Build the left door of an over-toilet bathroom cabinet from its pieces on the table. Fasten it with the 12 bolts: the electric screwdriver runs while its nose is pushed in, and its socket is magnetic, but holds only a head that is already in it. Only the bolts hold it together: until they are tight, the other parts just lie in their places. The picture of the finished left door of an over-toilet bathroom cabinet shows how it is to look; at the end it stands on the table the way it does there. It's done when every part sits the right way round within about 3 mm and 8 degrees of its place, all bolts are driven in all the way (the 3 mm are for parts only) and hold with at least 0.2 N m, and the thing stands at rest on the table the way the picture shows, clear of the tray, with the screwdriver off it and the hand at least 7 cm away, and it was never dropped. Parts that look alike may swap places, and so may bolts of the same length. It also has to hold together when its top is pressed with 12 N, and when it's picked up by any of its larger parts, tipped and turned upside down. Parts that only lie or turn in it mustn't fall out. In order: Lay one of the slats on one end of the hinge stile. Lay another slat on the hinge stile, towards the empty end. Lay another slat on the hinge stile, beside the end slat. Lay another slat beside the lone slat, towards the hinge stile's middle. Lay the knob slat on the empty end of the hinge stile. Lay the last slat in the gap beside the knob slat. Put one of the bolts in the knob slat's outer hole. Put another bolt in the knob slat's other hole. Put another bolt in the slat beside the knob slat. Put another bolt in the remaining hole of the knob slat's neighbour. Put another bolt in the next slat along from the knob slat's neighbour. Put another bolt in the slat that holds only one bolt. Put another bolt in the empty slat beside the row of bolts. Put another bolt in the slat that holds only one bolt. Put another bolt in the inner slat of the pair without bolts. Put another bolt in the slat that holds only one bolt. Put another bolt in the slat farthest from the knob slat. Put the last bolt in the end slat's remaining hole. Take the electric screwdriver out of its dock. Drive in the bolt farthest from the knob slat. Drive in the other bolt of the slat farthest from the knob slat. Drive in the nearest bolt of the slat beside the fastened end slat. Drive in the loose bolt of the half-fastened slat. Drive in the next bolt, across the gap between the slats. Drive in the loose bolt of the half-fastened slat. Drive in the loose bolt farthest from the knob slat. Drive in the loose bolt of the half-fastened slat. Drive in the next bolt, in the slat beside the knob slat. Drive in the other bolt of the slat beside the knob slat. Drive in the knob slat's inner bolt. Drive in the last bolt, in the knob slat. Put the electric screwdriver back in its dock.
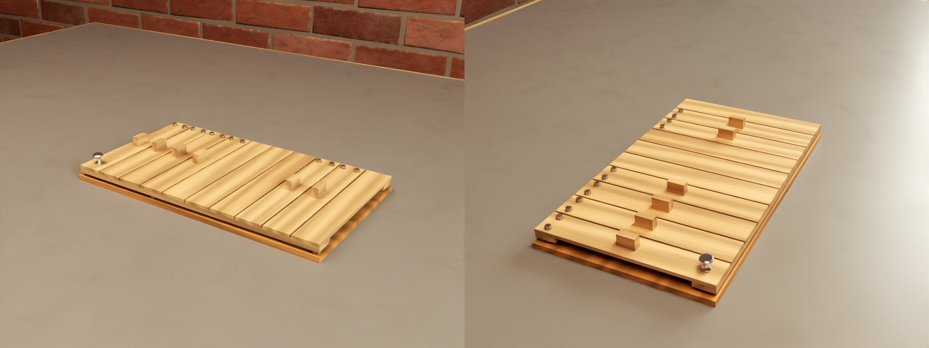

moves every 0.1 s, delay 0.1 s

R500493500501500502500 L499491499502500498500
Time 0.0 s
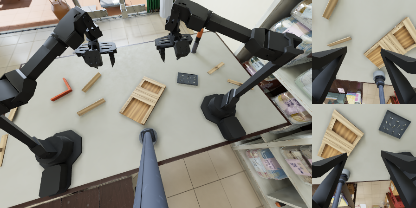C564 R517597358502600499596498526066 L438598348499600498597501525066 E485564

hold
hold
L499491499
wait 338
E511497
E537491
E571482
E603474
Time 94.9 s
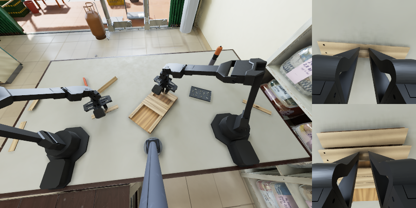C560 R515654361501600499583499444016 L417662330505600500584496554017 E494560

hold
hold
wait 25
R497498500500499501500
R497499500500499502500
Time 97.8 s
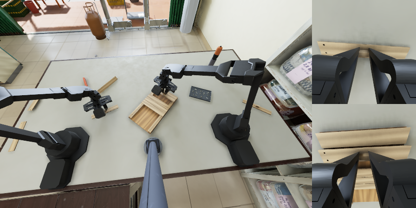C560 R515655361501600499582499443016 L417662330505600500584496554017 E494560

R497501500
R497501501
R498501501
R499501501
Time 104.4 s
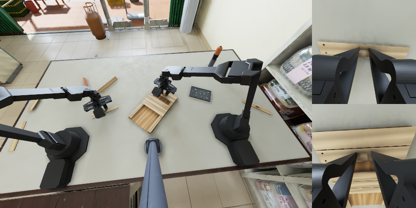C560 R515659360501600498583498444031 L417662331505600500584496554017 E494560

R496493503501500503500 L502491503501500499500
R493483505503500504500 L506476504502502498500
R492475505503500505500 L517462503503509498500
R492470506 L535452503504519497500
R492464506 L553457500504528497500
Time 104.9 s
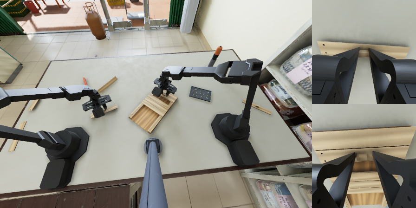C560 R515658360501600498583498444033 L418658330505600499585497553017 E494560

R493460505503501505500 L564469496503534498500
R503464504503499505500 L570481495502536499500
R518472502503495504500 L572489494502536499500
R537481500502491503500 L574491495502534499500
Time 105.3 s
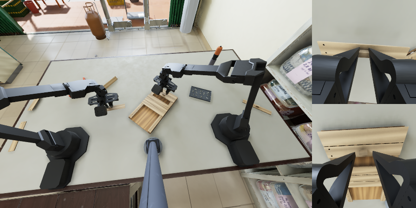C560 R515653361500600499583499444033 L434649329506600499597495523017 E494560

R554489498502488502500 L575491496502533498500
R565491497502487502500 L576491497502531498500
R569491496502487502500 L576491497502530498500
R570492496502488502500 L575492496502529498500
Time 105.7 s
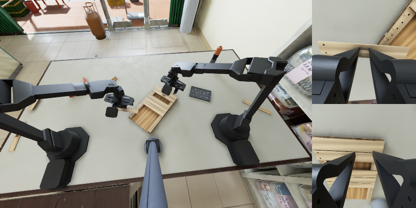C560 R529651359500600499589500455033 L456648327505600497599495486017 E494560

R570494496502489502500 L573492495503528497500
R570495497502490502500 L568495494503525497500
R571496499502492501500 L560499493502522497500
R571496501502495501500 L547503494502516498500
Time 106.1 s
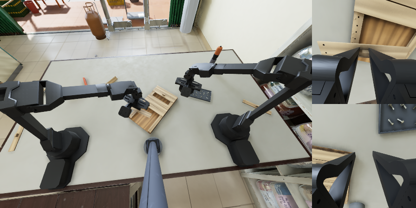C560 R551651357500600499595500467033 L477648325505600497590494457017 E494560

R572496505 L531506495502510498500
R571496509 L518505496501506498500
R570497513502503501500 L508504497
R569497516502505500500 L505501498501502498500
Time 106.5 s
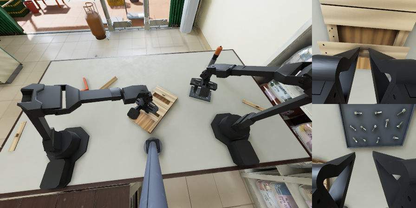C560 R574651358500600499596500473033 L487652323504600497584495445017 E494560

R569496517502506500500
R570495515502507500500
R571495512502507500500
R571495506502507500500
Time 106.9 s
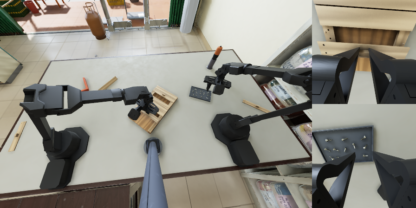C560 R595651362500600499595500468033 L488653323505600497583495445017 E494560

R572495501502507499500
R572495495502507499500
R571496489501507499500
R570496483501507500500
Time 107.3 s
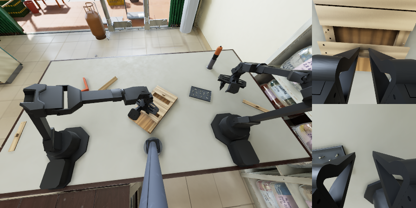C560 R618651363500600499592499461033 L488653323505600497583495445017 E494560

R569496477501507500500
R568496474501507499500
R567496473501507499500
R567496473501506499500
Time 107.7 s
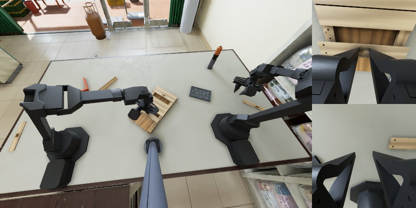C560 R639651356500600499589500455033 L488653323505600497583495445017 E494560

R568496474501505499500
R565496475501504499500
R558496477501503498500
R547496481501503498500
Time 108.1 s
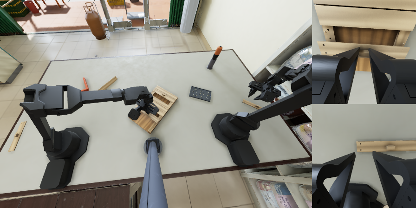C560 R659651347500600498587500451033 L488653323505600497583495445017 E494560

R534497487
R523498492502502498500
R516498496
hold
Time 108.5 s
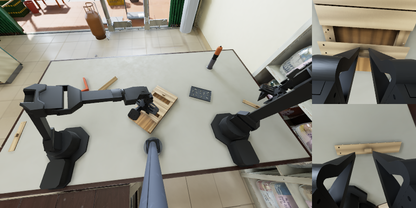C560 R670652341500600498586499448033 L488653323505600497583495445017 E494560

R509496501
hold
hold
hold
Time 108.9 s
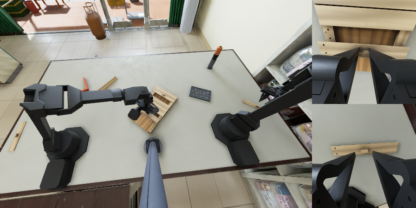C560 R671652340500600499585500448033 L488653323504600497583495445017 E494560

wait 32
R505497502
R503505501501500499500 L503493497501500498500
R501515499 L503490494501500496500
R499521497500500500500 L503494493501499497500
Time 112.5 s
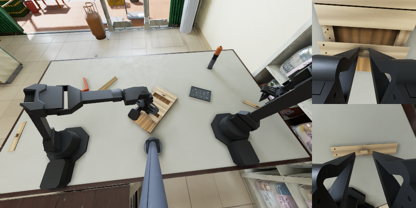C560 R672653340500600499585499448033 L488654323504600497583495445017 E494560

R499522497 L503498494
R500518498 L503497496501500498500
R501514499 L503496498
R501510499 L503495498
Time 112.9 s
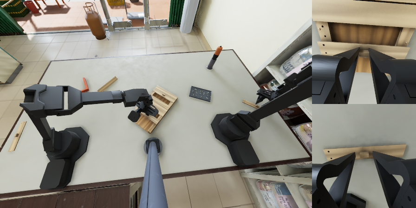C560 R671660340500600499585500448033 L487656321505600497583495445017 E494560

R502506499 L503496498
R502503499
R502501500
hold
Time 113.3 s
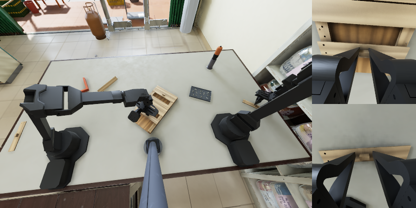C560 R671662339500600499585500448033 L487656321505600497583494445017 E494560

R501499500501500500466
hold
hold
R502499499
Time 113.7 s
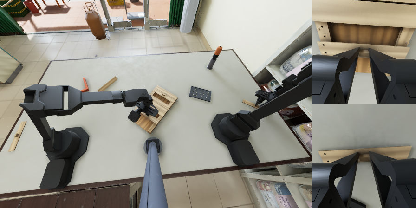C560 R671662340499600499585500448017 L487656321505600497583494445017 E494560

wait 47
L503494499
L503495500
L502496501
L502497502
L502498501
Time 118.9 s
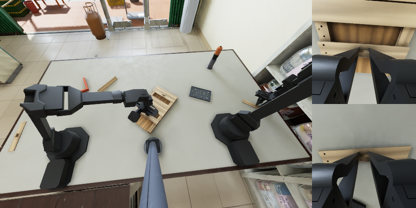C560 R671662340499600499585500448016 L487656321505600497583494445017 E494560

L501499501501500499500
L501499501
L500499501
L500499500500500500500
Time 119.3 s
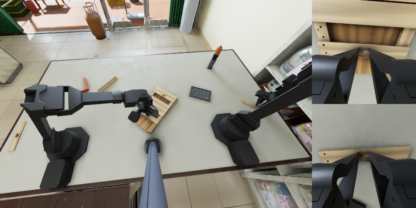C560 R671662340499600499585500448016 L488657322505600497583494445017 E494560

L500499500
hold
hold
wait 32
L500498500500500500517
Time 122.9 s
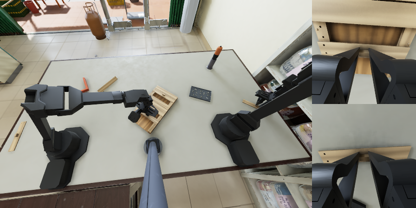C560 R671662340499600499585500448016 L487657322505600497583494445017 E494560

hold
hold
hold
hold
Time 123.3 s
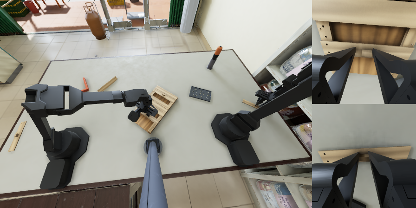C560 R671662340499600499585500448016 L486657322503600497584496446033 E494560

R501488502501500499500 L507490498501500496500
R501471505501500498500 L510481499502500494500
R490459511 L511474500
R475455520 L511469500
R457464528502498497500 L510462500502501494500
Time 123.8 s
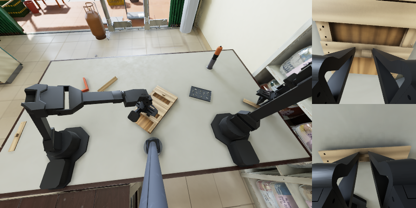C560 R670658339498600499585501447016 L486657322504600497584495446034 E494560

R445477533502496498500 L509458500502501494486
R437488533501495499500 L500462505
R435494534501494499500 L486471514502502495500
R434496533501493499500 L470479526502502496500
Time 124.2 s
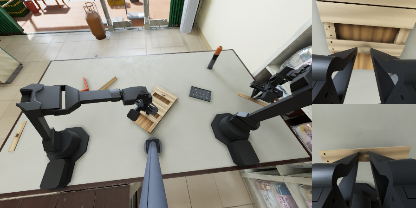C560 R655650348500600499586500449016 L487652322505600497584495445021 E494560

R434496532502493500500 L454486539502501497500
R433496529502493500500 L445488547503499497500
R432495527502493500500 L442488549503499497500
R430496522502493500500 L441488548
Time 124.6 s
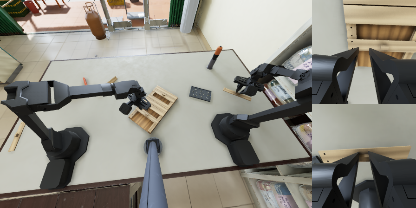C560 R634650358500600499589500454016 L475650330505600497582494443020 E494560

R428496516502493500500 L441488547503499497500
R426496510502493500500 L441488547504499497500
R425495505502492500500 L442488547504498497500
R425495498502492500500 L442488547504498498500
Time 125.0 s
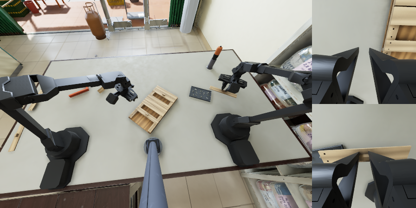C560 R612650363500600499592499460016 L457650345506600498582494443020 E494560

R426495493502492500500 L440488547504497498500
R427495486502493501500 L440489549
R427494481502493501500 L439490550
R427494480502494501500 L440491550503497499500
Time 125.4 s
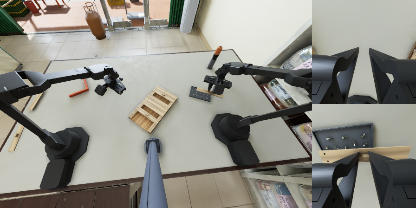C560 R589650360501600499595499467016 L438650359506600500583495444020 E494560

R426495482 L442490550
R426496488501499501500 L446492547503498499500
R425496494501502501500 L451492542
R424495500501505502500 L461492534504499499500
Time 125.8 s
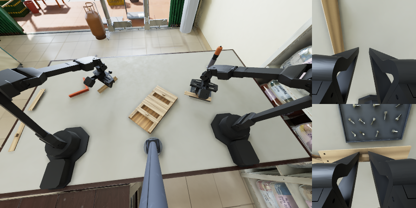C560 R567650353501600499596499472016 L419649373506600501584495445020 E494560

R422495503502507502500 L473492526
R421494506502510502500 L484493519
R421494507502512502500 L490493514
R422494508501513502500
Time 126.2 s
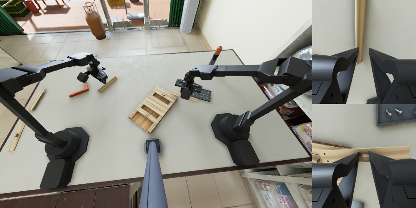C560 R545650353501600500593499464016 L409649380506600502584496446020 E494560

R423495508501514502500
R428498506501514502500
R435502504501512502500 L499492507
R449505501501509502500
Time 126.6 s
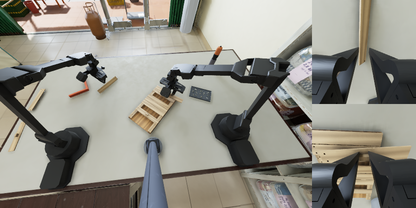C560 R522650355501600500586499450016 L407649381506600502584496446020 E494560

R466507500
R480505499
R488502500
R491498501502500503500
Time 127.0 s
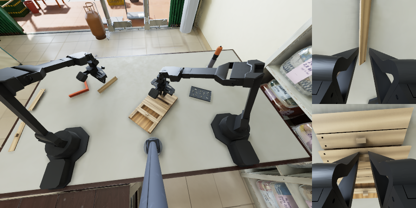C560 R511655355501600499582499443016 L407649381506600502584496446020 E494560

hold
hold
hold
hold
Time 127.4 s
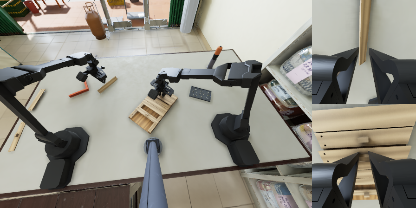C560 R510656355501600500582500443016 L407649381506600502584496446020 E494560

hold
L499493506502500500500
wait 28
R496494500 L499493506501500497500
R498497500500501501500 L497497508496500489500
R500500500 L494502510490500481500
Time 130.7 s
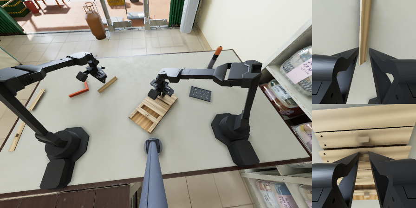C560 R510656355501600500582500443016 L407649382506600501584496446020 E494560

R500501499 L490506512486499475500
R500501500 L490508512485499474500
R499500501 L495509509489499478500
R498499501 L501510506493499484500
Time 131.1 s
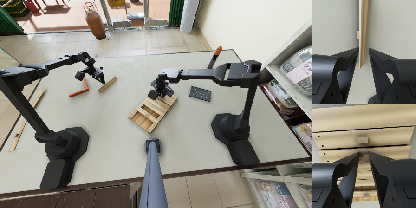C560 R510657355501600500582499443016 L405653383527595487579470447020 E494560

R498499501 L504509503497499491500
R499499501 L505507501
R499499501 L503503501
R500500500500501500500 L502501501501500499480
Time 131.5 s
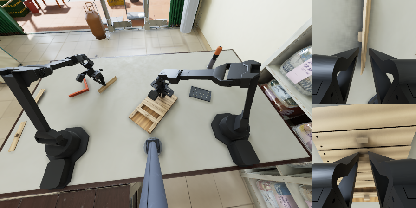C560 R510658355501600500582499443016 L406658383539590479575456451020 E494560

R500500500
R500500500
hold
hold
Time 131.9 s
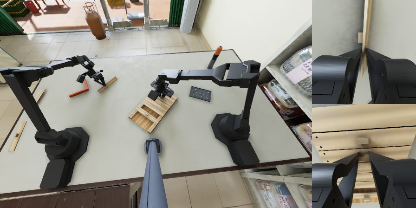C560 R510658355501600500582499443016 L406659383540589479575455451005 E494560

hold
L499497504504500503500
L502493503509500510500
L505490502515499517500
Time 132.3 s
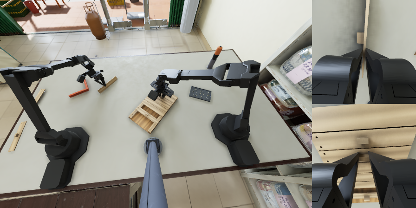C560 R510658355501600500582499443016 L407658382540589479575455451003 E494560

L506490500519499523500
L507490500520499525500
L507491499520500525500
L506492498520500525500
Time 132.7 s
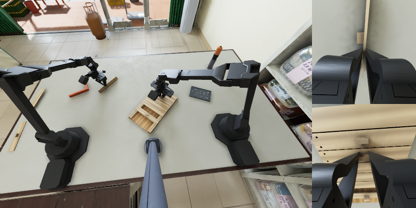C560 R510658355501600500582499443016 L408658381517598494583482448003 E494560

L505493497520501525500
L505493497519501524500
L505493498517502521500
L505493499515502517500
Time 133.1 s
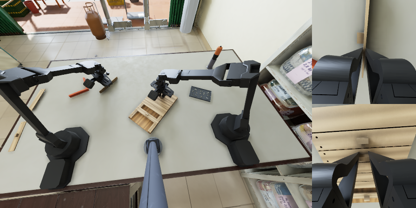C560 R510658355501600500582499443016 L409659379490599511585515449003 E494560

L504492501511502511500
L503492502508502506522
hold
hold
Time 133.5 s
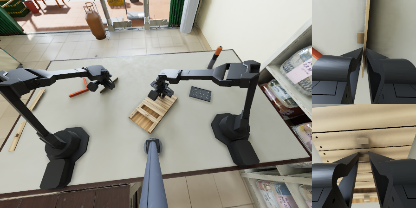C560 R510658355501600500582499443016 L410660378477595520581530449009 E494560

hold
hold
hold
L504490501
L509490498
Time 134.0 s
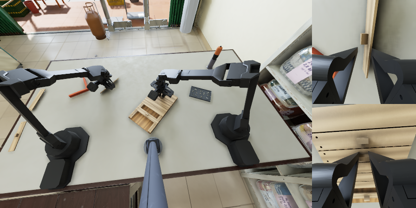C560 R510658355501600500582499443016 L409660379476595521580531449025 E494560

L514489494502500499500
L518489491
L519486490
L518478493503501498500
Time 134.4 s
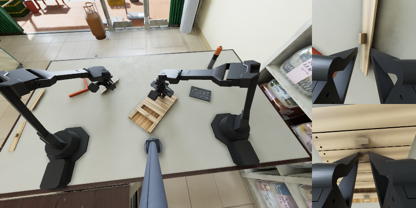C560 R510658355501600500582499443016 L412660377476595520580531449025 E494560

L515469499502506497510
L510464506500519497500
L505462513497534497500
L503465518495545496500
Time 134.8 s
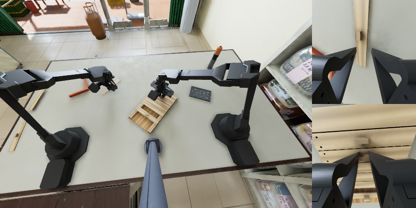C560 R510658355501600500582499443016 L416657374478595520576530443034 E494560

L499471520494551496500
L498480520492553497500
L500487518491554497500
L501490518491554497500
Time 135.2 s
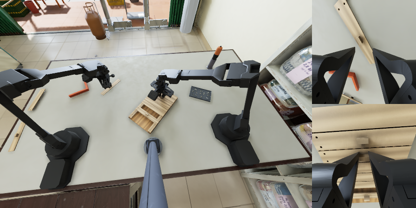C560 R510658355501600500582499443016 L416652377490598517533520408035 E494560

L501494516491552496500
L500494516493546495500
L500493514495539495500
L500492512497528496500
